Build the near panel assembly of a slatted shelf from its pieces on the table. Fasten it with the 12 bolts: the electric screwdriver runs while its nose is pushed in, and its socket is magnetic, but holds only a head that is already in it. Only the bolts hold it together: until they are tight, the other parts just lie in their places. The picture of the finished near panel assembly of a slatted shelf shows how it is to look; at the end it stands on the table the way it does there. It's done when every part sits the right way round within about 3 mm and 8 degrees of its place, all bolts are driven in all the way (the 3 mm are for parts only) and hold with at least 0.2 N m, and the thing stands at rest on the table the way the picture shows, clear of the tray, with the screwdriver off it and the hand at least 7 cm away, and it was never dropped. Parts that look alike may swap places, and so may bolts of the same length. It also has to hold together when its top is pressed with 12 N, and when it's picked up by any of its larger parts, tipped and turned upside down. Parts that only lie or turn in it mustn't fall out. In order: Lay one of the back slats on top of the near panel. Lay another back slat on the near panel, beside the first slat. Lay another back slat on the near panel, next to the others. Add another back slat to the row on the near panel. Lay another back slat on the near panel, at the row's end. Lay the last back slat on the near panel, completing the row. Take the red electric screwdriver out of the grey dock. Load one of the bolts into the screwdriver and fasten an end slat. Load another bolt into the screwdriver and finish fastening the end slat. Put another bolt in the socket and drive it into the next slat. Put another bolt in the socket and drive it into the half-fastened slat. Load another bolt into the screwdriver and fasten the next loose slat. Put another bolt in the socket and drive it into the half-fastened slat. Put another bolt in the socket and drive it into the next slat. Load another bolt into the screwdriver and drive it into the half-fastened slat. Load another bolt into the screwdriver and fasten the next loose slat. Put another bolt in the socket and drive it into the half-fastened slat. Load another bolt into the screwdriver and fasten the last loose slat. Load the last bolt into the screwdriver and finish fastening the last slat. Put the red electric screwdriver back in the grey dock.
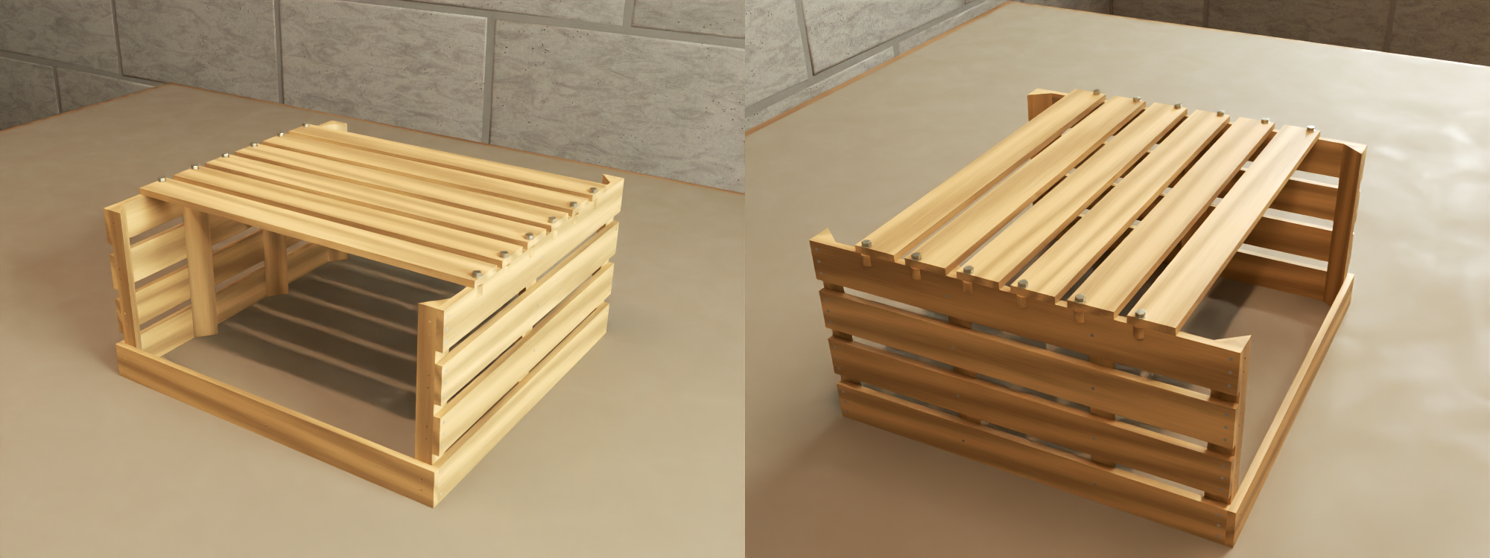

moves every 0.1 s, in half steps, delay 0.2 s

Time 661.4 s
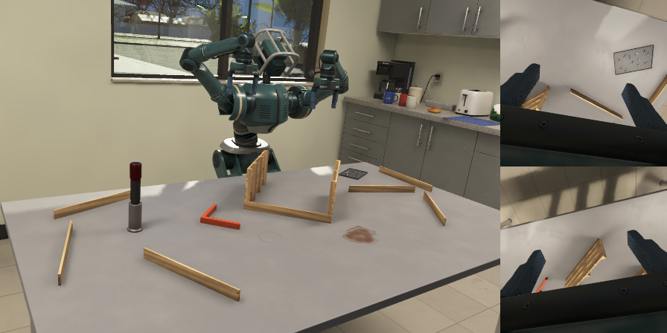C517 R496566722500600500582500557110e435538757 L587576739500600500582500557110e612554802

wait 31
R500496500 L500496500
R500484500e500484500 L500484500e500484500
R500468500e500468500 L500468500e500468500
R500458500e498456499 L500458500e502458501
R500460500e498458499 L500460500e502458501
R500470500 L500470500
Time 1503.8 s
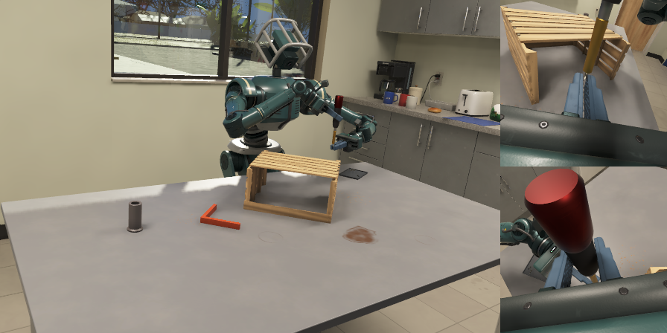C517 R601581707587549494494499400029e493594687 L597614707426518435434499575004e656605815

L500506500
hold
hold
hold
hold
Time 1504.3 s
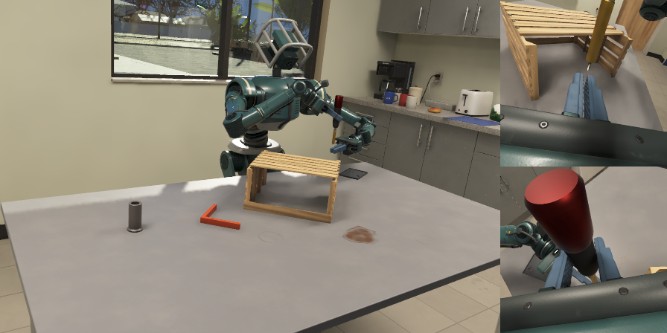C517 R601581707587549494494499400029e493594687 L597617707426518435434499575004e656606815

hold
hold
hold
hold
hold
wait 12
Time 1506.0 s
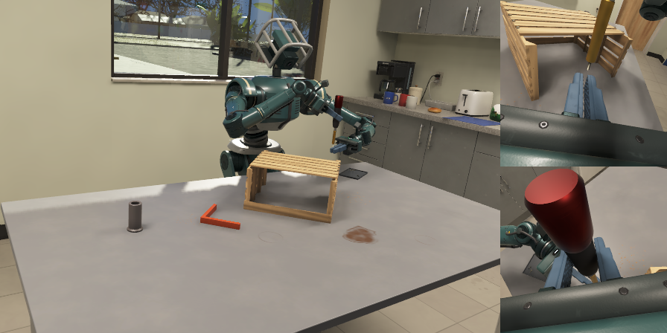C517 R601581707587549494494499400029e493594687 L597617707426518435434499575004e656606815

hold
hold
hold
hold
hold
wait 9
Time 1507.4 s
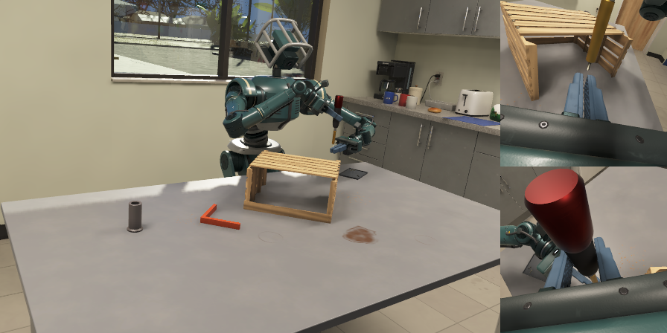C517 R601581707587549494494499400029e493594687 L597617707426518435434499575004e656606815

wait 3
R498496499
R498492499
R494486495
R486482488
R470474476500498500500
R454470463
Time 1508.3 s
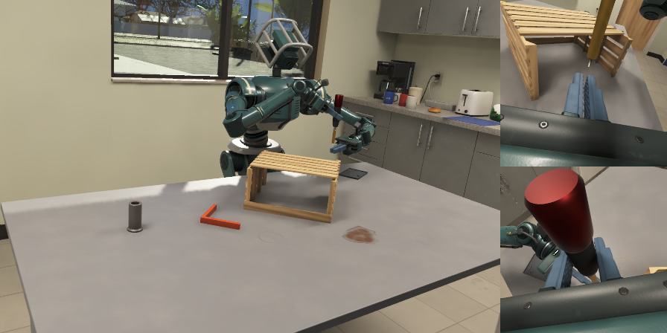C517 R600579706587549494494499400029e492593686 L597617707426518435434499575004e656606815

R440470451499498502500
R433472446
R432470443500498500500
R432472443500498500500
R433478446500498500500
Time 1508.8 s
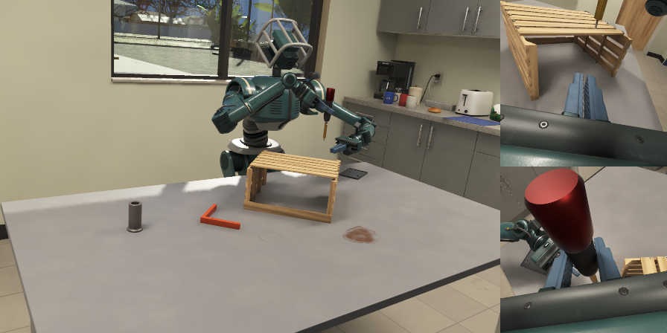C517 R585572694587550496496498400029e477590687 L597617707426518435434499575004e656606815

R434486449500498500500
R430490444499498502500
R424492437499498502500
R424498434500498500500
R424504434500498500500
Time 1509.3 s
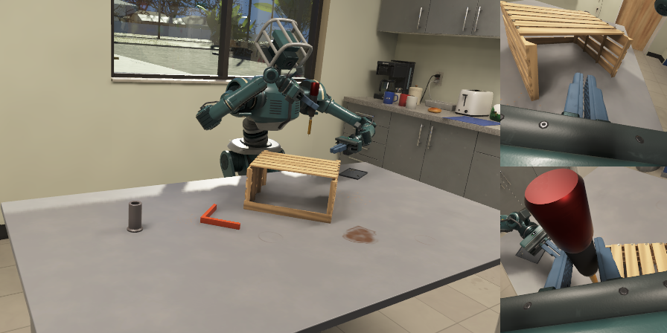C517 R567568679587550497498498400029e461588691 L597617707426518435434499575004e656606815

R425506435
R426504438499498502500
R432504440
R435504442499498502500
R437506443
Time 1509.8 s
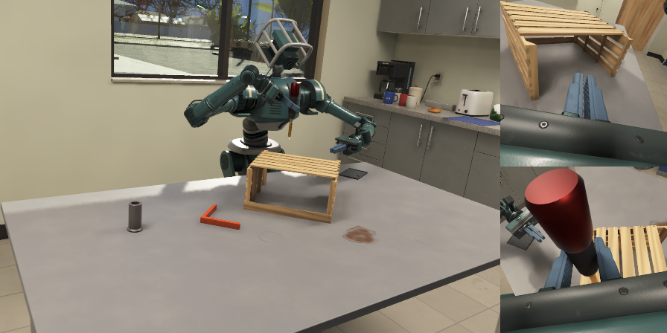C517 R546569661586550499500498400029e451588696 L597617707426518435434499575004e656606815

R434508440500498500500
R431514438500498500500
R432520439500498500500
R439526444499498502500
R448528453499498502500
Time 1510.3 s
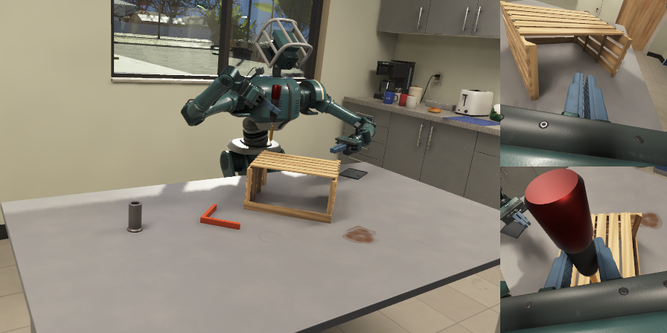C517 R529572645586551501502498400029e449587697 L597617707426518435434499575004e656606815

R464524466
R477518479
R489510490
R495504497
hold
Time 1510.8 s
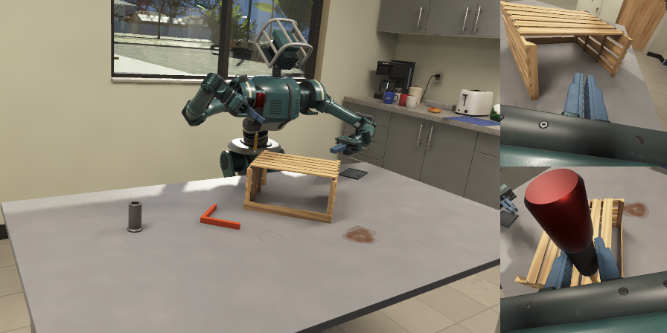C517 R518578635586551502503498400029e451587696 L597617707426518435434499575004e656606815

hold
R500498500500498500500
hold
R500498500500500500500
hold
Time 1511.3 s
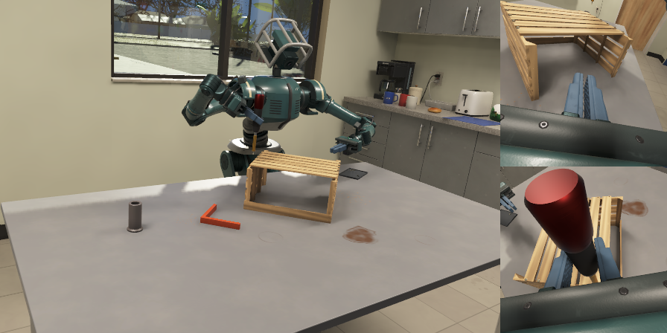C517 R518578635586551502504497400029e451587696 L597617707426518435434499575004e656606815

hold
hold
hold
hold
hold
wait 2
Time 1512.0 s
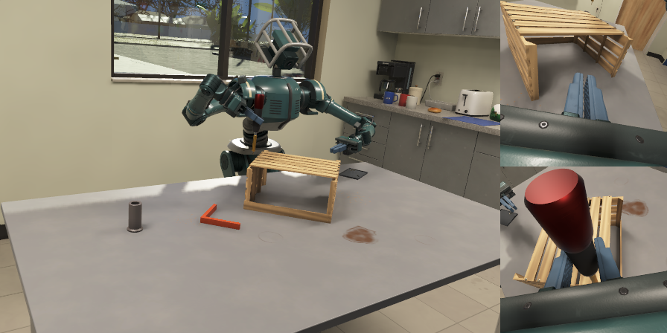C517 R518578635586551502504498400029e451587696 L597617707426518435434499575004e656606815

hold
R501500503
R501504507 L496500498
R502510514 L489498495
R504516527 L476490486500502500500
R506522537 L463484476500504500500
R504522536 L450478466500504500500e494484445
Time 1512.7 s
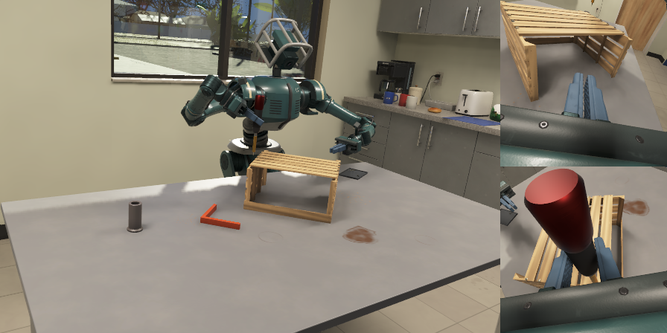C517 R518580637586551502504498400029e447589699 L596616706426518435434499575004e656606813

R502520526 L444474460500506500500
R502516514 L438472455500506500500
R502512505 L433472455500504500500
R499506502 L434470457500504500500
R497502501 L437470461500504500500
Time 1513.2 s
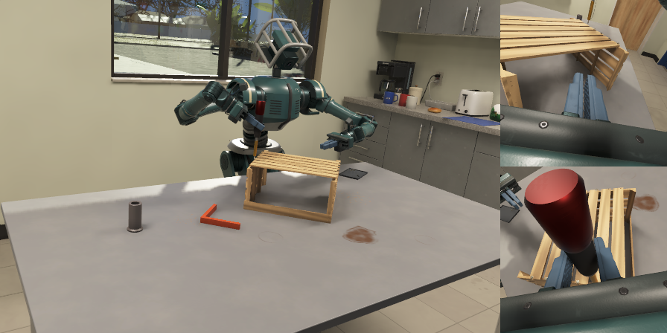C517 R519586644586551502504497400029e441589703 L581610696423518439438499578004e652602796

R500502500 L438472464500504500500
R500502500 L436474463
L433474459500504500500
R499500502 L432476457
L434478457500504500500
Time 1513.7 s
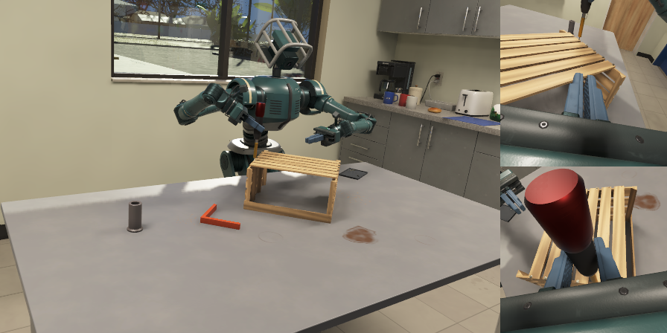C517 R519587644586551502504498400029e441589704 L563603685421518442440499580004e644596779

L434482457500504500500e449482445
L433490455500506500500
L433498455500506500500
L444506460499504502500
L457512469
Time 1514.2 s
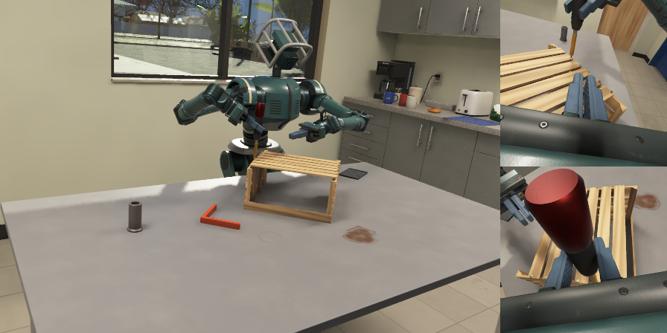C517 R519587644586551502504497400029e440589704 L545598673418518446445499583004e629593764

L472518479500502500500
L481518488
L491514495
L498508499
hold
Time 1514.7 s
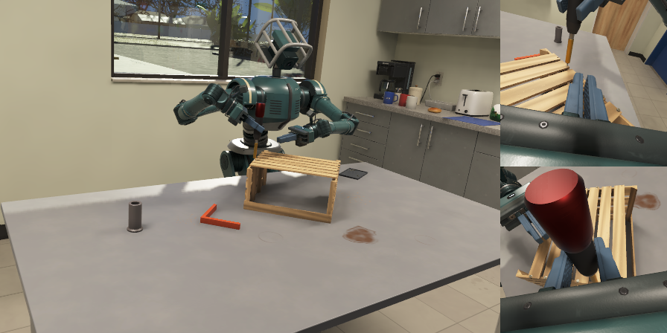C517 R519587644586551502504498400029e440589704 L536602667416518448447498585004e619597759

L500500500
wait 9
R498500499
hold
R500502500
R500502500
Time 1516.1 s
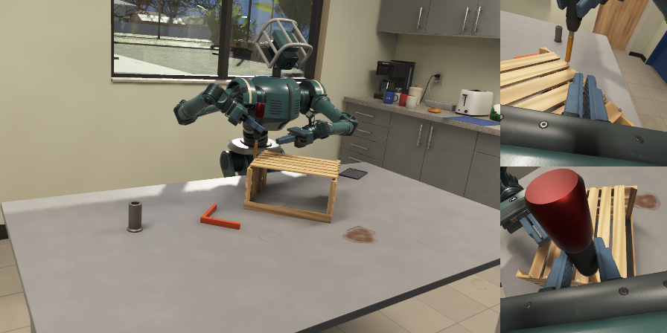C517 R519587644586551502504497400029e440589704 L536603666417518448447499585004e619597759

R499502502
R499502502
R500504500
R500506500
R500508500
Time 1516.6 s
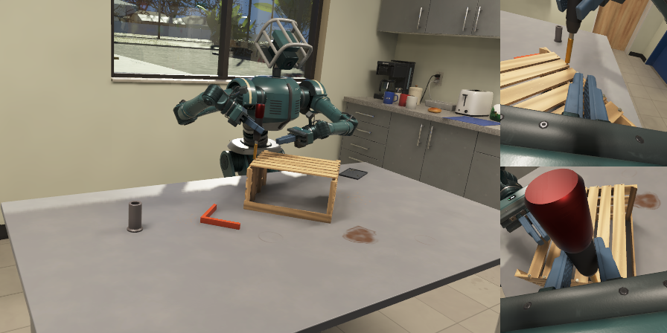C517 R519588644586551502504497400029e440589704 L536603666417518448447499585004e619597759

hold
R500508500
hold
R501508498
hold
hold
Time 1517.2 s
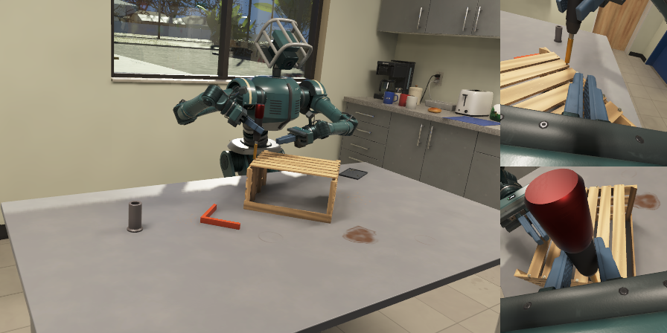C517 R519588644586551502504497400029e440589704 L536603667417518448447499585004e619597759

hold
hold
R502508501
hold
R502508501
R502510501
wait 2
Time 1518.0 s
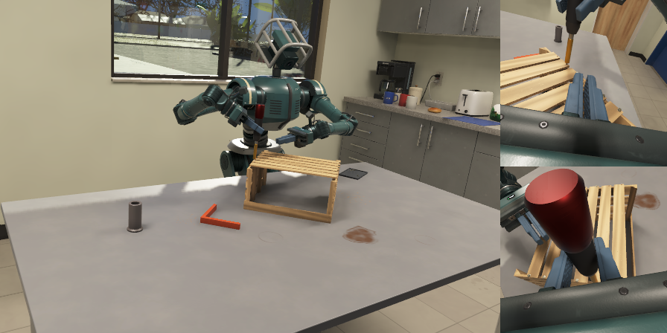C517 R519588644586551502504497400029e440589705 L536603667417518448447499585004e619597759

R501508503
R501510503
hold
hold
hold
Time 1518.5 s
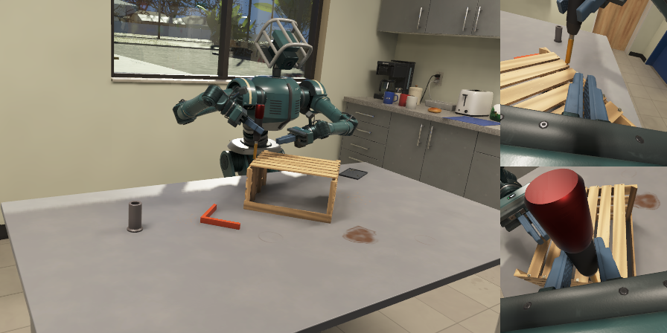C517 R519589645586551502504497400029e439589705 L536603667417518448447499585004e619597759

hold
hold
R501510498
hold
hold
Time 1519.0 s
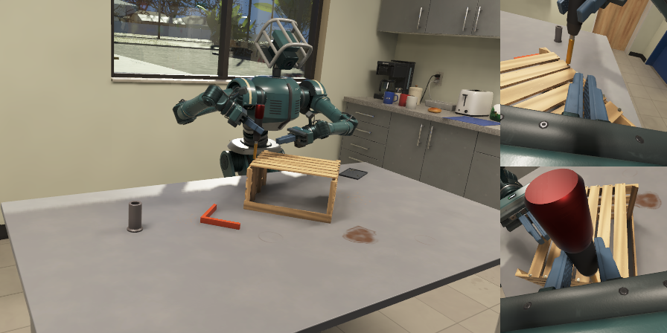C517 R519589645586551502504497400029e439589705 L536603667417518448447499585004e619597759

hold
hold
R502510496
hold
hold
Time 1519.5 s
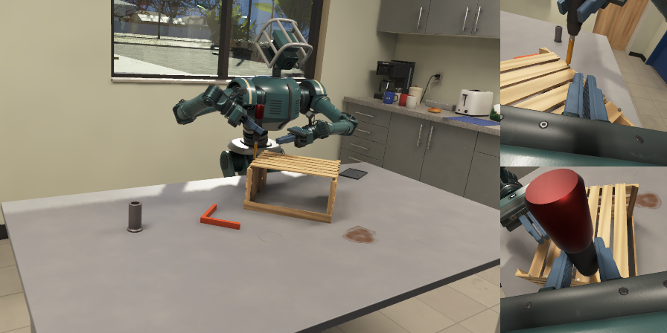C517 R519589645586551502504497400029e439589705 L536603667417518448447499585004e619597759

L498504499501500498500
R501512498 L498508499503500495500
R502512496 L498510499505500491500
R498500499500500500500 L501502498500500500500
R503500499 L501496498
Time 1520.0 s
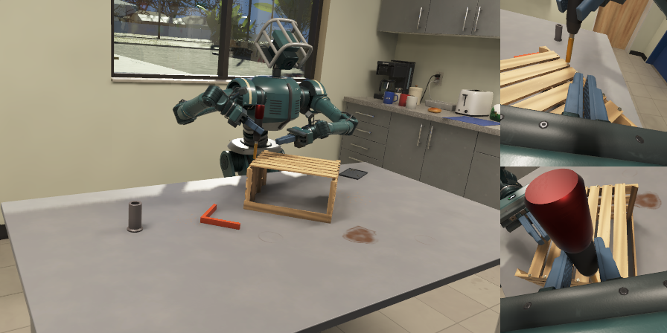C517 R519589645586551502504497400029e439589705 L536604667417521448447499585004e619595759

hold
hold
hold
hold
hold
hold
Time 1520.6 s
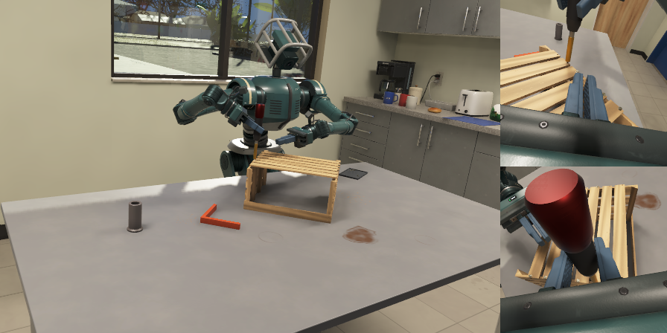C517 R519588645586551502504497400029e440589705 L536603667417520448447499585004e619596759

R503506499
hold
R503502499
R501500498
R501498498
R501494498
hold
R500494500
hold
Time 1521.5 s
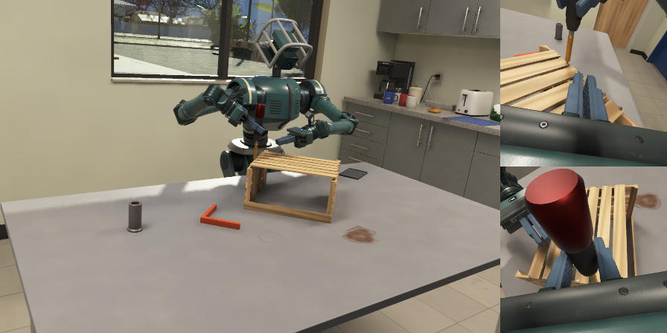C517 R519588644586551502504498400029e440589704 L536603666417520448447499585004e619596759

hold
hold
hold
R500498500
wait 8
R500500500
R500502500
R500504500
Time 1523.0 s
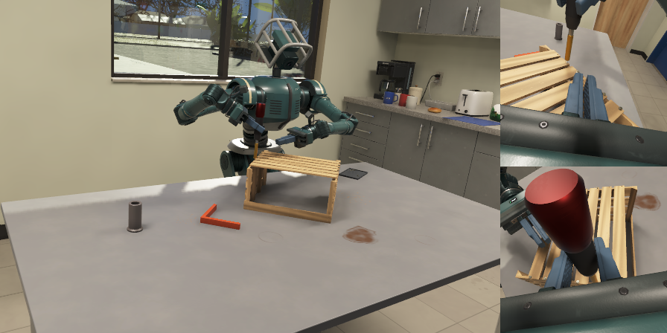C517 R520587644586551502504498400029e440589704 L536603666417520448447499585004e619596759

hold
R498502499
R498504499
R498506499
R500508500
hold
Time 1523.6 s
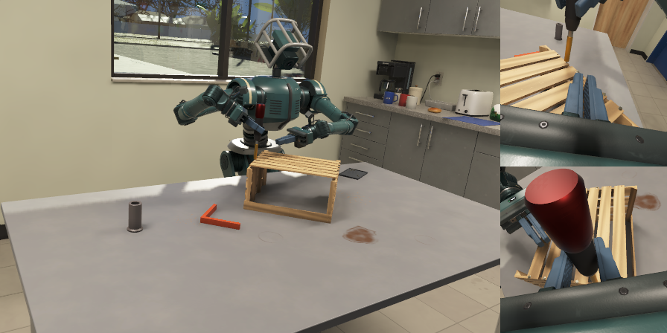C517 R519588644586550502504497400029e440590704 L536603667417520448447499585004e619596759

R500508500
R500510500
hold
hold
R500508500501500503500
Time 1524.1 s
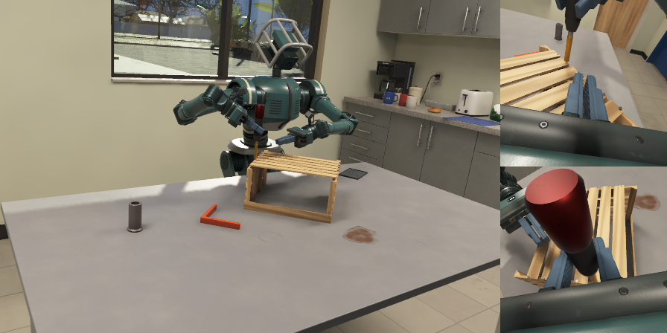C517 R519588644586550502504497400029e440589704 L536603667417520448447499585004e619596759

hold
hold
hold
R501508498
hold
R500510500
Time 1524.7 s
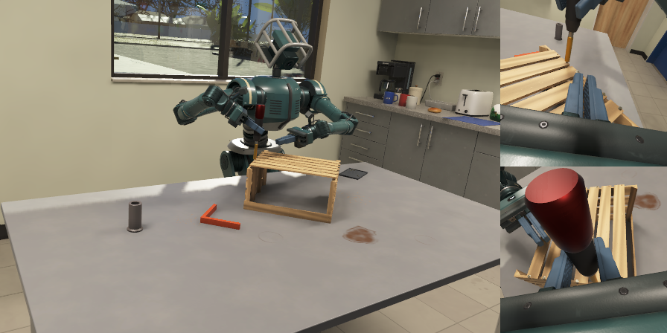C517 R519589644586551502504497400029e440589704 L536603667417520448447499585004e619596759

hold
hold
R502508501
hold
R502510501
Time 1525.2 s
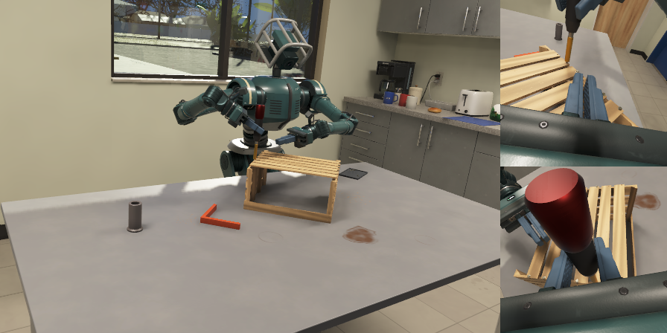C517 R519589644586551502504497400029e440589705 L536603667417520448447499585004e619596759

hold
hold
R502510501
hold
R502510501
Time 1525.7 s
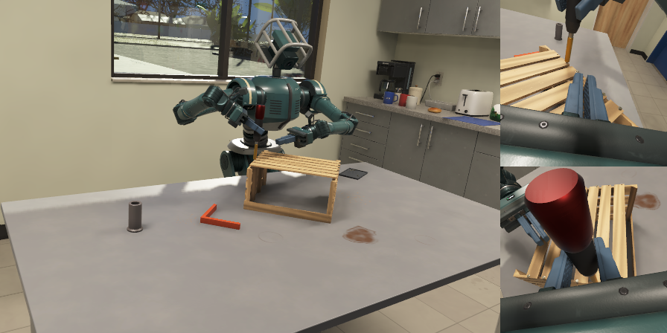C517 R519589644586551502504497400029e439589705 L536603667417520448447499585004e619596759

hold
hold
hold
hold
hold
